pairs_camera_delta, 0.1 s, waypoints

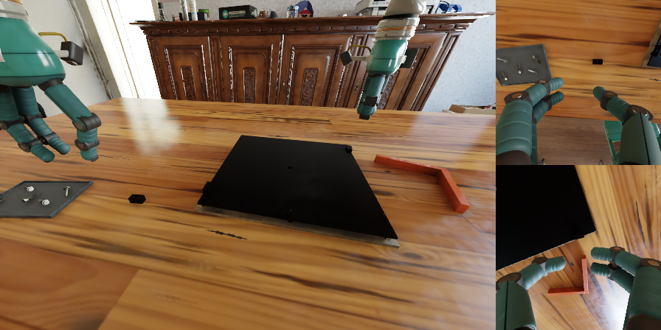R 271 -113 412, 0 84 54, 54 -46 71, 32, tips 0 -25 129, 12 24 131, -12 23 130. L -257 -23 254, 0 84 54, 99 9 -13, 42, tips 0 30 145, 12 -29 147, -12 -29 147. Base. Camera 1000, 0 -84 -54

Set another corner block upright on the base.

R: position x=+0 y=-1 z=+0 rotation rx=+0.0 ry=+0.5 rz=+0.1 grip=+1 thumb thumb_x=+0 thumb_y=+0 thumb_z=+0 index index_x=+0 index_y=+0 index_z=+0 middle middle_x=+0 middle_y=+0 middle_z=+0 | L: position x=+35 y=+43 z=+36 rotation rx=+0.2 ry=+5.5 rz=+3.3 grip=+1 thumb thumb_x=+0 thumb_y=+1 thumb_z=+0 index index_x=+0 index_y=+0 index_z=+0 middle middle_x=+0 middle_y=+1 middle_z=+0 | base forward=+0 left=+0 turn_left=+0.0
